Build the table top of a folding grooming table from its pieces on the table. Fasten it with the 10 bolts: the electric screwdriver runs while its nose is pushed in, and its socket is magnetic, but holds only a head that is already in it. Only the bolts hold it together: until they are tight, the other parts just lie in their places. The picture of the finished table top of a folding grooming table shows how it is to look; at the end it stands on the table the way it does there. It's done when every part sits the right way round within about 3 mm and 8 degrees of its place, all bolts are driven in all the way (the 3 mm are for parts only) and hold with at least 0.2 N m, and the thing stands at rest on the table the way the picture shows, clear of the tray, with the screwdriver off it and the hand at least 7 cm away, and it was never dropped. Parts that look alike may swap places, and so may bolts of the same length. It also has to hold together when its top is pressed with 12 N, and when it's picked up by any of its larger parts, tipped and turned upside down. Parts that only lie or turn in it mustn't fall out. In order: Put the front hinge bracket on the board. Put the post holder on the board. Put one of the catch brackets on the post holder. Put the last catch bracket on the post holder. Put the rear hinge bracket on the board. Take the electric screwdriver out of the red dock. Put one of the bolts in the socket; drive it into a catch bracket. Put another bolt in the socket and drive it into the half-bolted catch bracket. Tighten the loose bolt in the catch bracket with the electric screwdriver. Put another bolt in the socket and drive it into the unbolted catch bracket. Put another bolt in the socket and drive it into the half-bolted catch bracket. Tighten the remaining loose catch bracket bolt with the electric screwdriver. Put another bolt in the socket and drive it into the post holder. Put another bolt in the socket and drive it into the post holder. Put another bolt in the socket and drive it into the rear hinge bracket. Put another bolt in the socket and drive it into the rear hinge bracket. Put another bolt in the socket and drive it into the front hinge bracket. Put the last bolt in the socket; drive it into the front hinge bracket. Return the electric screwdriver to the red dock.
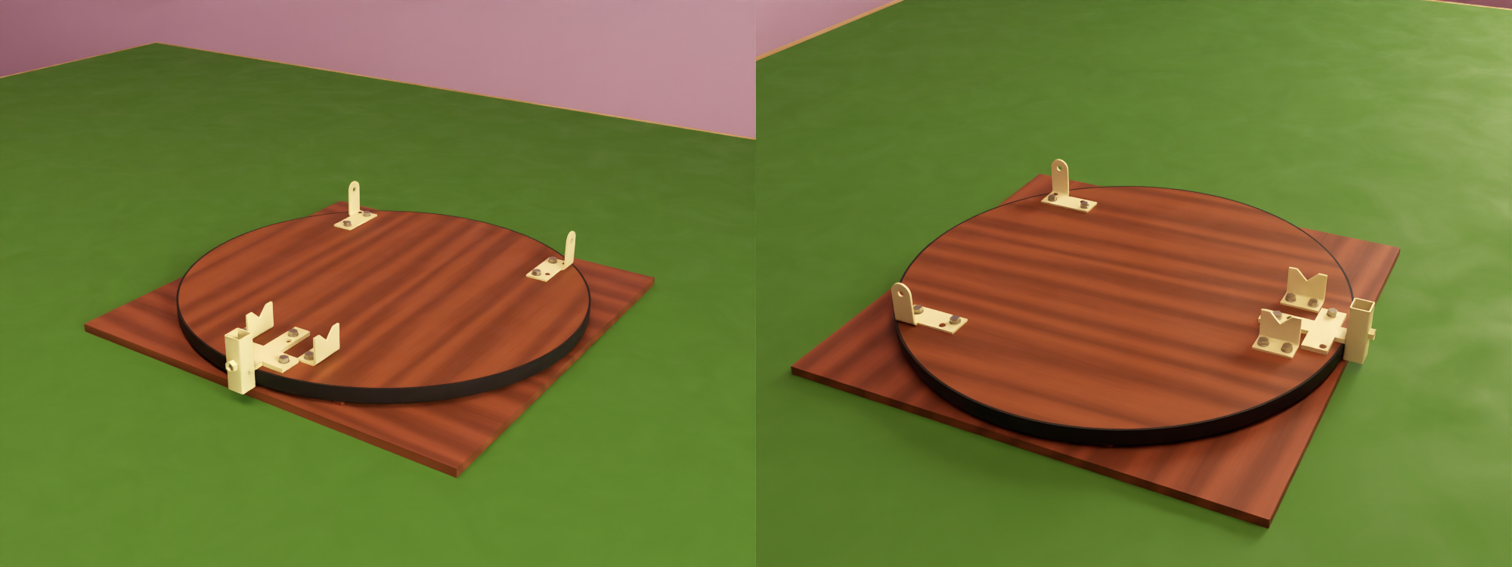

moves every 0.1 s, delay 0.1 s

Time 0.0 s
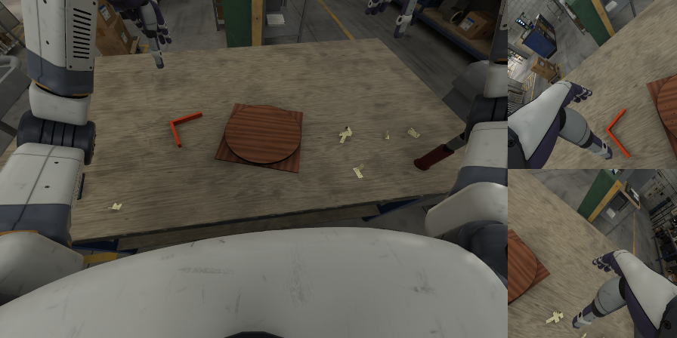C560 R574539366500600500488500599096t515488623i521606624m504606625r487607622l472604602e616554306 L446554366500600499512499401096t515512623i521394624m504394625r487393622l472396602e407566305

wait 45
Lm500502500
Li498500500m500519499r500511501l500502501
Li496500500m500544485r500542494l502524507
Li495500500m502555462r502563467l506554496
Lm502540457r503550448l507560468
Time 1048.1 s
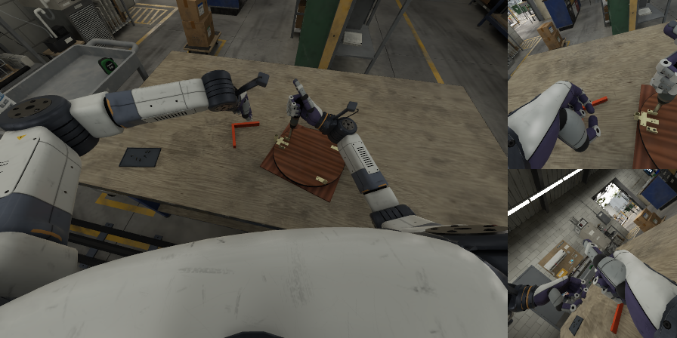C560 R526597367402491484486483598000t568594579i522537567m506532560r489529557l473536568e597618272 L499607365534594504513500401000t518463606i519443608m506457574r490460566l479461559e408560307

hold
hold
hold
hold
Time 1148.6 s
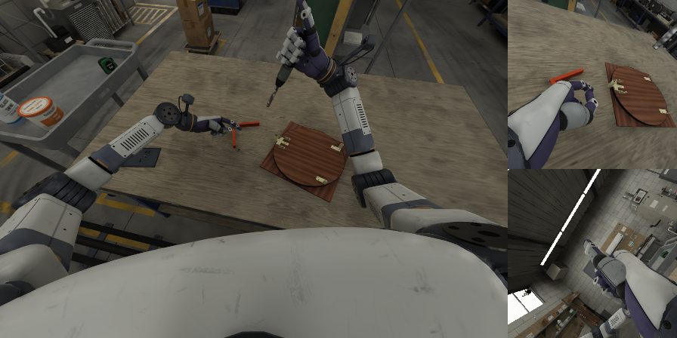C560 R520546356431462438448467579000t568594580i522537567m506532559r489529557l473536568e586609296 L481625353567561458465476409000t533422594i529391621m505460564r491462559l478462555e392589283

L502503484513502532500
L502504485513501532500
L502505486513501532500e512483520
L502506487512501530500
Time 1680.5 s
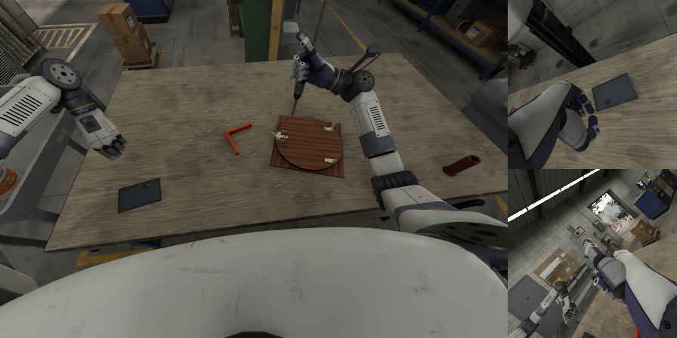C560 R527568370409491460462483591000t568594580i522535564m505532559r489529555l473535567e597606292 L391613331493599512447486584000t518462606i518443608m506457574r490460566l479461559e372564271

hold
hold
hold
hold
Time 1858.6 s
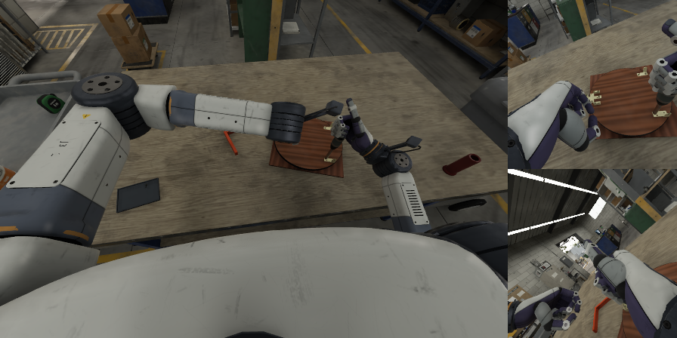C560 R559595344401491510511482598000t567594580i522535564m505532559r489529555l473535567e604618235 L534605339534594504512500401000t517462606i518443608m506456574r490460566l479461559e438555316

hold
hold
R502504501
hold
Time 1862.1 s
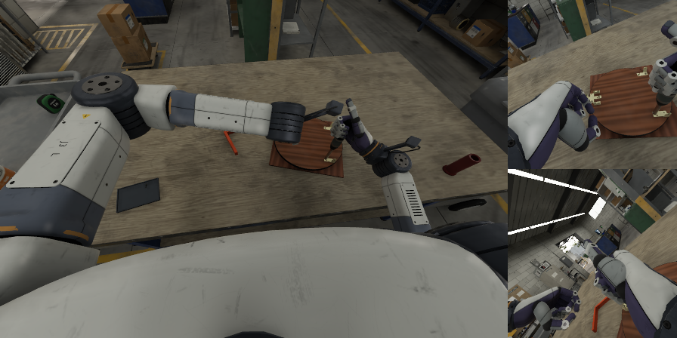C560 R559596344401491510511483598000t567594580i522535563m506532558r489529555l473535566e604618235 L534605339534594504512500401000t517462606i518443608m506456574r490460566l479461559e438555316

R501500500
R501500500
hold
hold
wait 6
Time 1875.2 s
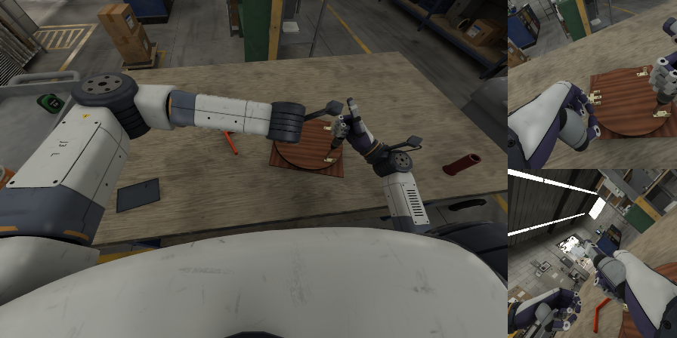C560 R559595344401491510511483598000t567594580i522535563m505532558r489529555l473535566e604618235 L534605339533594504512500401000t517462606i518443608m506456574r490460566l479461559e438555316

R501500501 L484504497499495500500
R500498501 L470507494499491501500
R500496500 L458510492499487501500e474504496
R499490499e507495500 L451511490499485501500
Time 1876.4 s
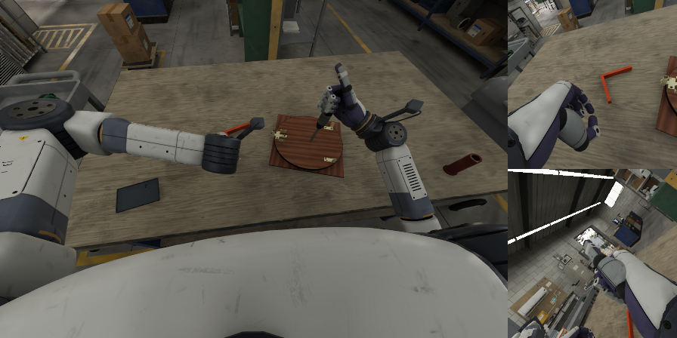C560 R541571346403481488492481598000t567594580i522535563m505532558r489529554l473535566e609615251 L483615329525595517561498421000t517462606i518443608m506456574r490460566l479461559e406561306

R453472508502484507500 L449509488499484502500
R454471509502484506500e476500551 L449508489499484502500
R453471509502483506500 L449510488499484502500e468502474
R455471509502484506500 L450510489499485501500
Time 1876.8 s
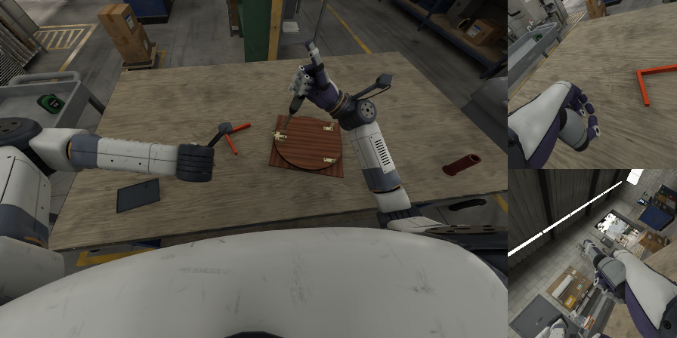C560 R522560349411472465471476593000t567594580i522535563m505532558r489529554l473535566e600616271 L462619325518596520577499437000t517462606i518443608m506456574r490460566l479461559e393563297

R456473507502485506500 L449510489499485501500
R458476506502487506500 L448511489499484501500e470498467
R462478505502488505500 L448509490499484502500
R468481504501490504500 L448509491499484502500
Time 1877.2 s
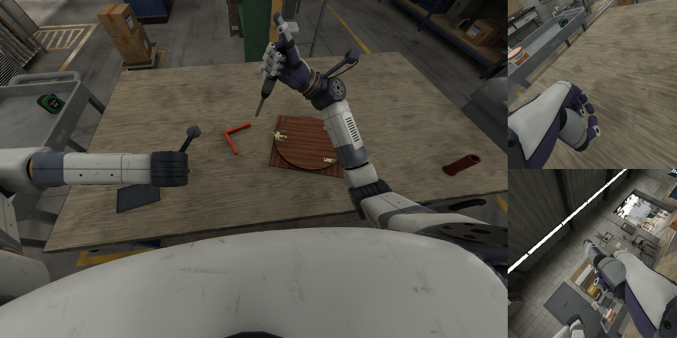C560 R504549351423465446455470584000t567594580i522535563m505532558r489529554l473535566e585614290 L440623320512597523589499455000t517462606i518443608m506456574r490460566l479461559e380563284

R475485503501492503500 L448509491499485501500
R483490502501494503500e483493513 L449510490499485501500e479493464
R491494501 L448510489499484502500
L450510490499484502500
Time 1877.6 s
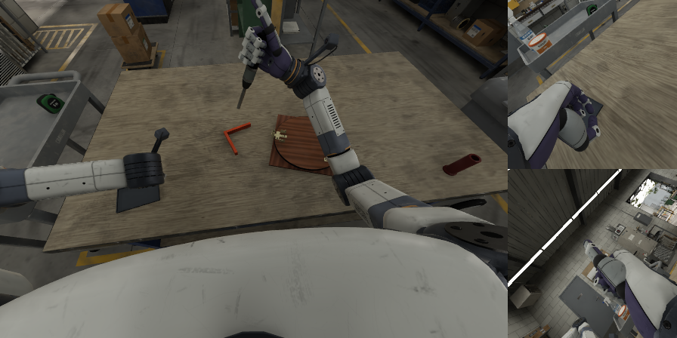C560 R495543352432462438447467578000t567594580i522535563m505532558r489529554l473535566e574611299 L419627317506597523597500476000t517462606i518443608m506456574r490460566l479461559e370561269

L453511490499485501500
L461513491499488501500
L474521494499492501500
L487526497500496501500
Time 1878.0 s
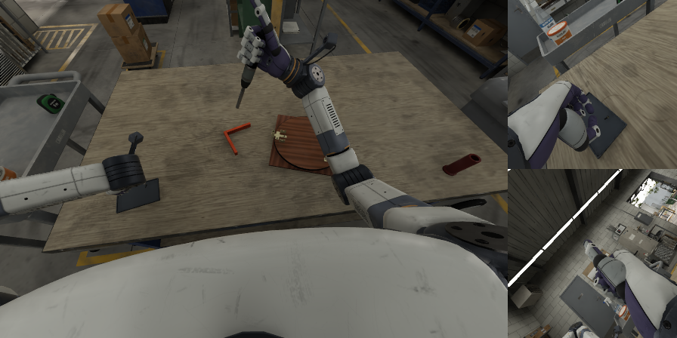C560 R495543352431462438447467578000t567594580i522535563m505532558r489529554l473535566e573611299 L401633313500598522600501495000t517462606i518443608m506456574r490460566l479461559e364559256

L496525499e502506505
L499519499
L500510499
hold
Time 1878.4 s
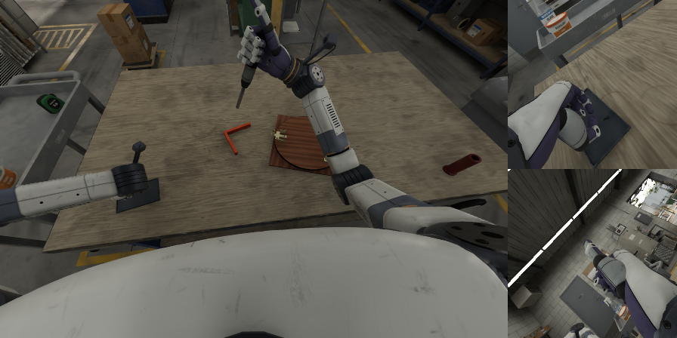C560 R495543352431462438448467578000t567594580i522535563m505532558r489529554l473535566e573611299 L398642312499597522600502497000t517462606i518443608m506456574r490460566l479461559e365562256

L500500500
hold
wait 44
L500502502
L501507507
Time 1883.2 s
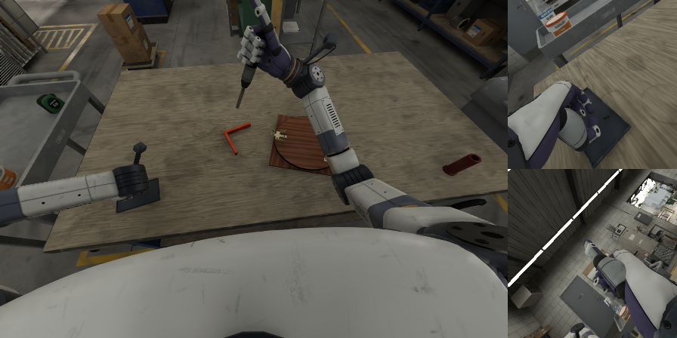C560 R495543352431462438448467578000t567594580i522535563m505532558r489529554l473535566e573611299 L398642313499597522600502497000t517462606i518443608m506456574r490460566l479461559e365562257

L501512510
L500515508
L500513504
L500507500
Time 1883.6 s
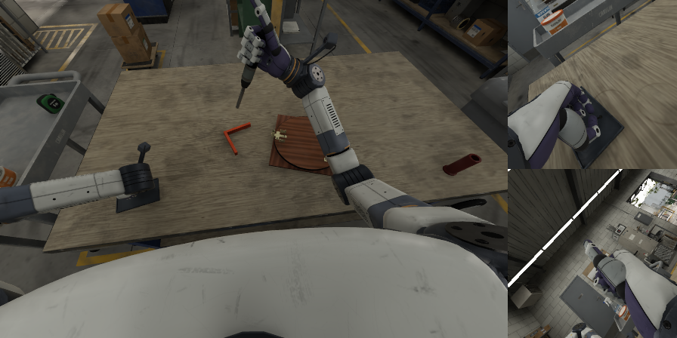C560 R495543352431462438448467578000t567594580i522535563m505532558r489529554l473535566e573611299 L399646316499597522600502497000t517462606i518443608m506456574r490460566l479461559e366564260

L500502499
hold
hold
hold
hold
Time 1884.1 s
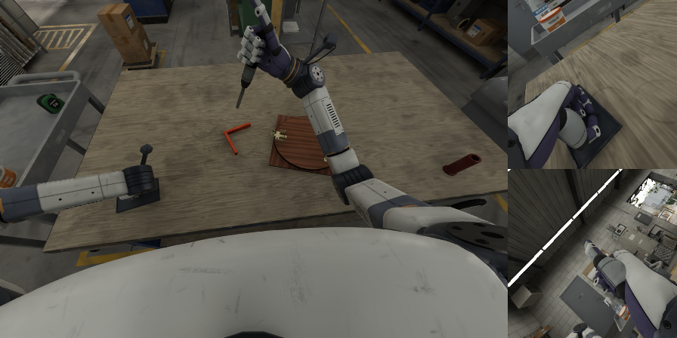C560 R495543352431462438448467578000t567594580i522535563m505532558r489529554l473535566e573611299 L399648316499597522600502497000t517462606i518443608m506456574r490460566l479461559e367565260

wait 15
L500501500
L500504501
L500505501
L500505500
L499505500
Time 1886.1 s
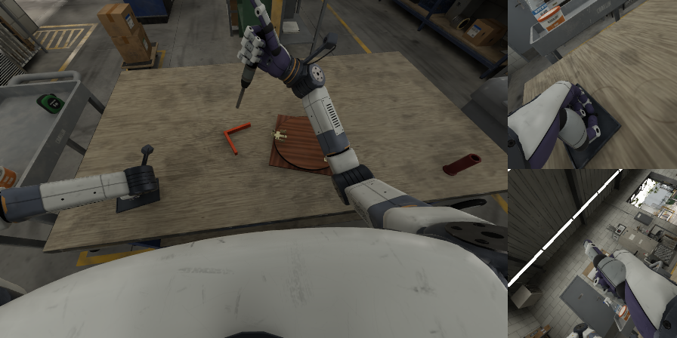C560 R495543352431462438448467578000t567594580i522535563m505532558r489529554l473535566e573611299 L399649316499597522600502497000t517462606i518443608m506456574r490460566l479461559e367566261

L499505500
L500500500
hold
Lt500501501
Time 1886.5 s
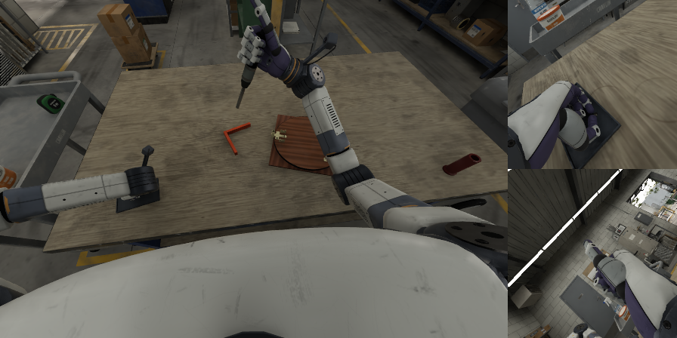C560 R495543352431462438448467578000t567594580i522535563m505532558r489529554l473535566e573611299 L398650316499597522600502497000t517462606i518443608m506456574r490460566l479461559e367566261

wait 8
Lt501501500
hold
hold
Lt500501500
hold
hold
hold
hold
Lt499500501
hold
L500501500t499496500i500505500
Lt500496500i501505500
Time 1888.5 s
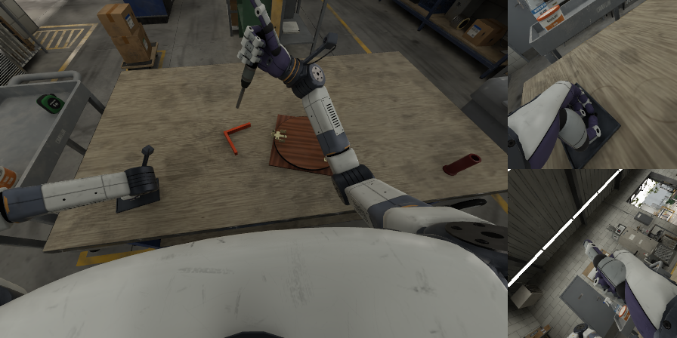C560 R495543352431462438448467578000t567594580i522535563m505532558r489529554l473535566e573611299 L399650316499597522600502497000t518463607i518443608m506456574r490460566l479461559e367566261

Lt500496500i501505500
L500501500t500500499i500501499
Lt500498498i500503497m500500498r500500498l500500498
Lm500500497r500500497
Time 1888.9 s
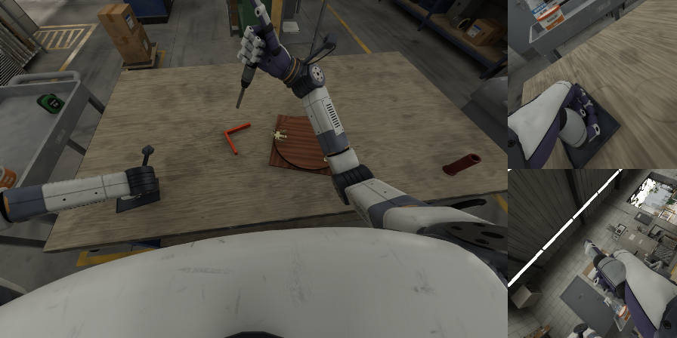C560 R495543352431462438448467578000t567594580i522535563m505532558r489529554l473535566e573611299 L399650316499597522600502497000t517460606i519447608m506456574r490460566l479461559e367566261

Li501503498m500500497l501500497
Lm500500497r500500497
Lm500500497r500500497l501499498
L500498500i500503499m500500497l500499498
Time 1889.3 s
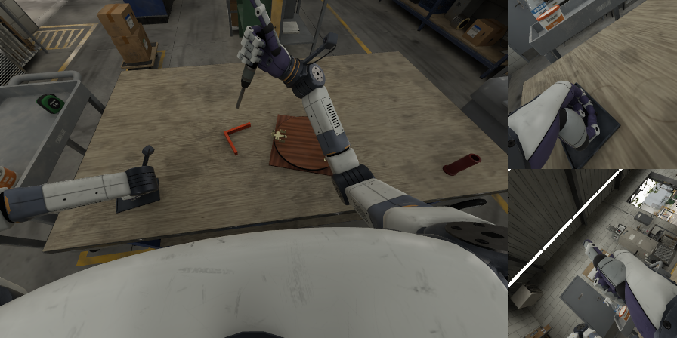C560 R495543352431462438448467578000t567594580i522535563m505532558r489529554l473535566e573611299 L399650316499597522600502497000t517460605i519447607m506456570r490460562l479461556e367566261

L500495500m500500497r500499498
L500491500l500499498
L499491500t501498499
L499494500r499499499
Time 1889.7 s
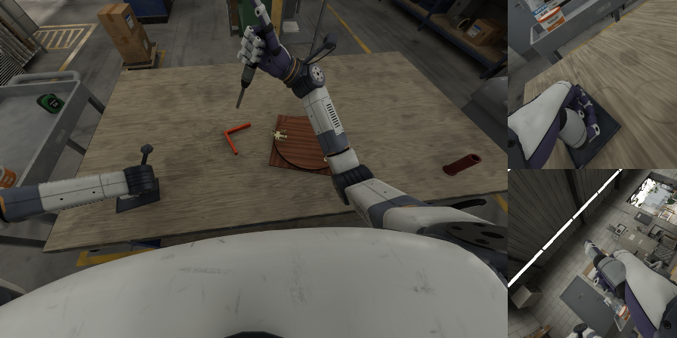C560 R495543352431462438448467578000t567594580i522535563m505532558r489529554l473535566e573611299 L399648316499597522600502497000t517460606i519448608m506456566r491459560l479459554e367566261

hold
hold
hold
hold
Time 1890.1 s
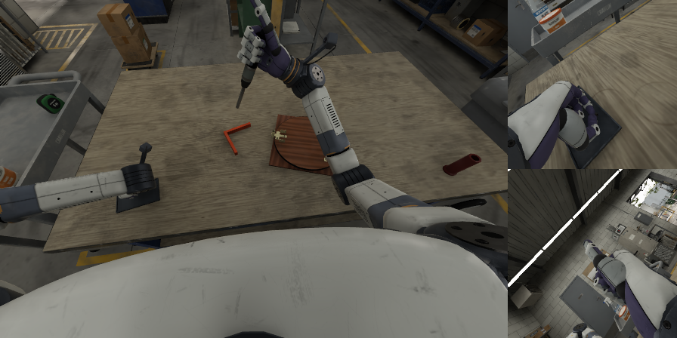C560 R495543352431462438448467578000t567594580i522535563m505532558r489529554l473535566e573611299 L398647316499597522600502497000t518460606i519448608m506456566r490458559l479459553e367565260

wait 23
L500497500
L500485499
R500500500 L502472500500501499500
L508462504502505496500
L516459509504509492500
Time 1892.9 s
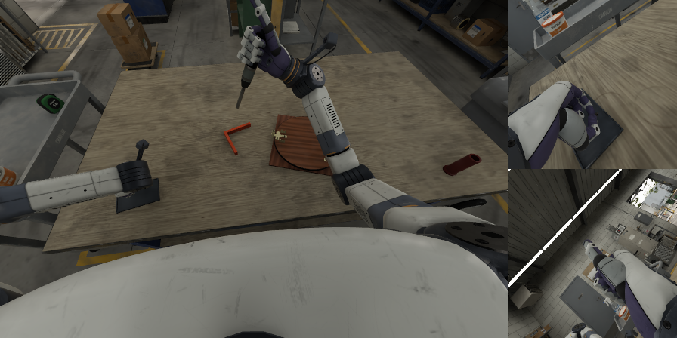C560 R495543353431462438448467578000t567594580i522535563m505532558r489529554l473535566e573611299 L399641316499597522600501496000t518460606i519448608m506456566r490458559l479459553e366563258

L528469515507516486500e494485486
Re500500500 L539483520509522481500
L544493524511525479500
L545496527512525478500
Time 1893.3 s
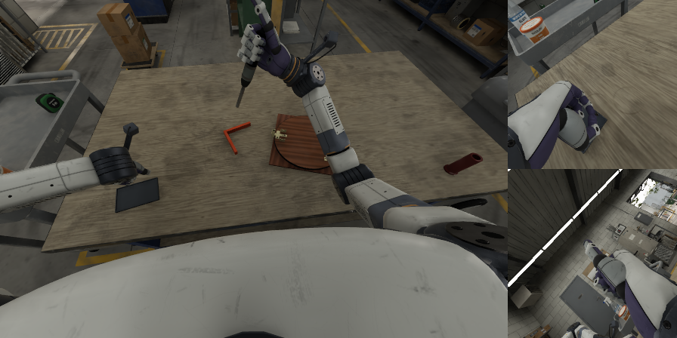C560 R495543353431462438448467578000t567594580i522535563m505532558r489529554l473535566e573611300 L410628322521594528596485476000t518460606i519448608m506456566r490458559l479459553e363556253

L544498526512525478500
L544496527512526477500
L544496528511525477500
L545496529511525477500
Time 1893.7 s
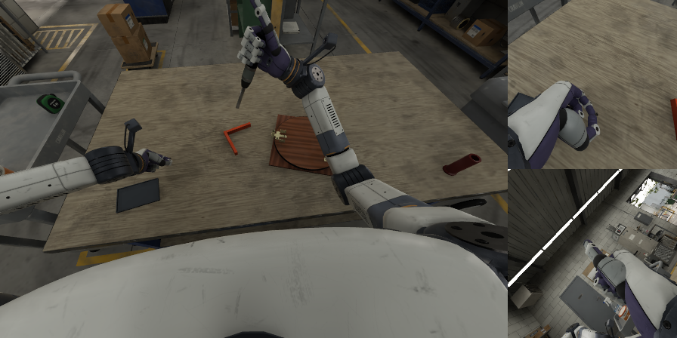C560 R495543353431462438448467578000t567594580i522535563m505532558r489529554l473535566e573611299 L430627333558576527573465441000t518460606i519448608m506456566r490458559l479459553e363557251

L547497528512526477500t500498499
L547497525511525478500e512501536
L538497521509520482500
L529497518508514486500
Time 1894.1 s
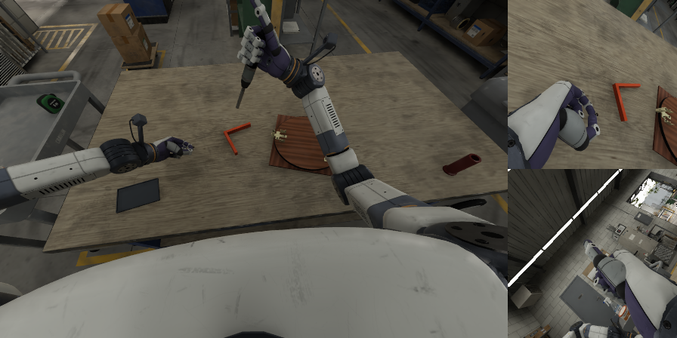C560 R495543353431462438448467578000t567594580i522535563m505532558r489529554l473535566e573611299 L451625343586550510534458416000t518460606i519448608m506456566r490458559l479459553e366560261

L522498515507511489500e523468549
Re501499500 L520498514506511490500
L524498518506514488500i501503498e531489544
Re500497498 L534497522508518484500e534513542
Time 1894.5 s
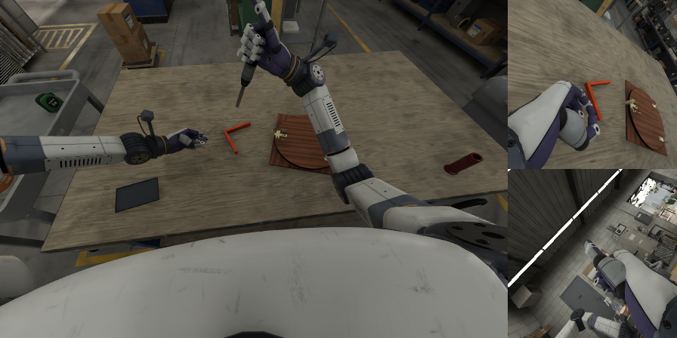C560 R495542353431462438447467578000t567594580i522535563m505532558r489529554l473535566e573611300 L461622349594534498511463408000t518460606i519448608m506456566r490458559l479459553e375547280

L536500521508519483500e534530535
L534497520508518484500e533533529
L528501515506514487500
L522500512505511490500t500497499
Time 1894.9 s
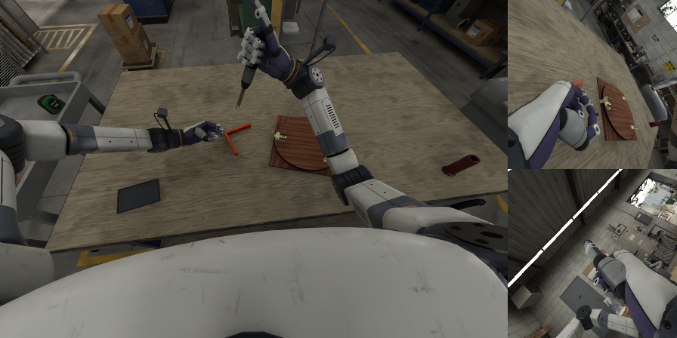C560 R495544353431462438448467578000t567594580i522535563m505532558r489529554l473535566e573611299 L475621357596514476480475405000t518460606i520448608m506456566r490458559l479459553e389557295

L513498508503506494500
L506500502
L501499500501500499500
hold
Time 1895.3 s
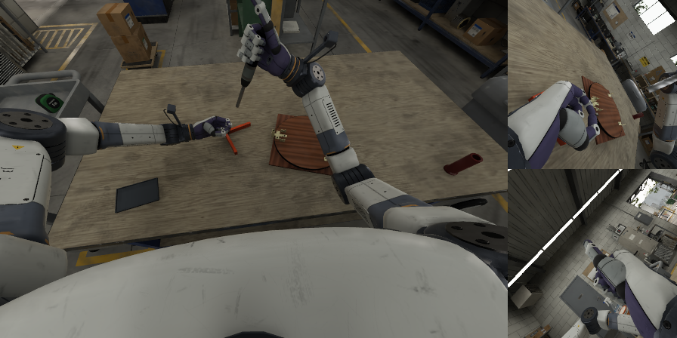C560 R495542353431462438448467578000t567594580i522535563m505532558r489529554l473535566e573611300 L482620360594506466467482407000t518460606i520448608m506456566r490458559l479459553e397562300

hold
hold
hold
hold
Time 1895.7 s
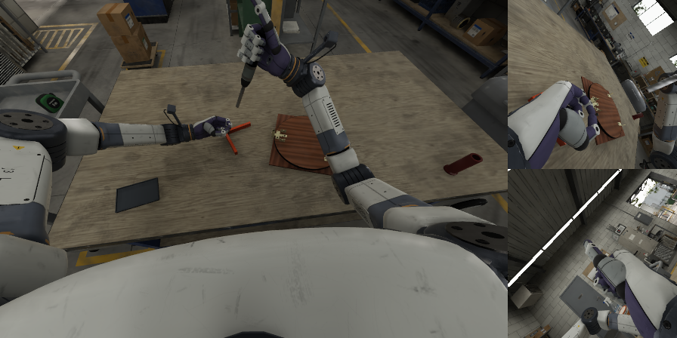C560 R495542353431462438448467578000t567594580i522535563m505532558r489529554l473535566e573611300 L482620360594506466467482407000t518460606i520448608m506456566r490458559l479459553e397562300

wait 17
Lt501497499
hold
hold
hold
hold
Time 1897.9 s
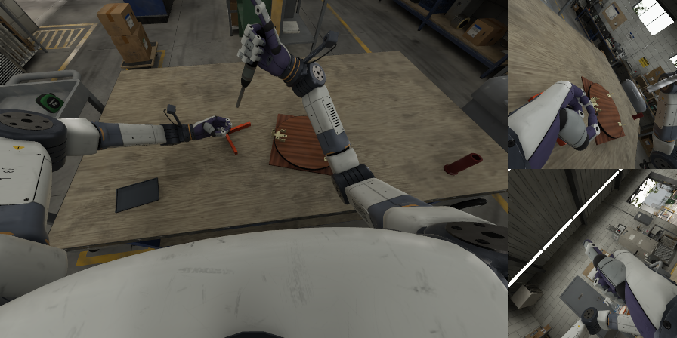C560 R495542353431462438448467578000t567594580i522535563m505532558r489529554l473535566e573611300 L482620360594506466467482407000t518460606i520448608m506456566r490458559l479459553e397562300

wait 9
Li500502499
hold
hold
hold
hold
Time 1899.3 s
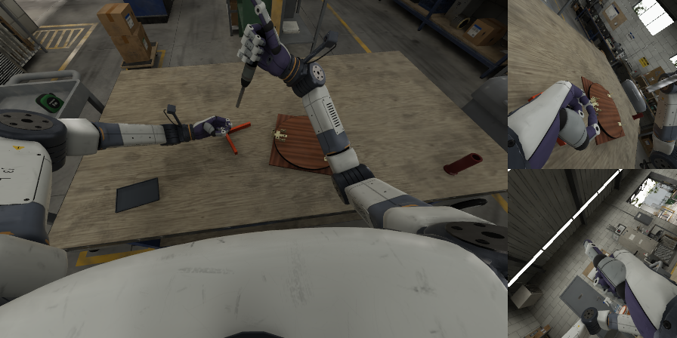C560 R495542353431462438448467578000t567594580i522535563m505532558r489529554l473535566e573611300 L482620360594506466467482407000t518460606i519448608m506456566r490458559l479459553e397562300

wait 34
R499502499 L500500500499500501500
R496512498501499500500 L500499500497501504500e498496499
R493523497 L499499500495502506500t500497498
R490530497501498500500 Le498495499
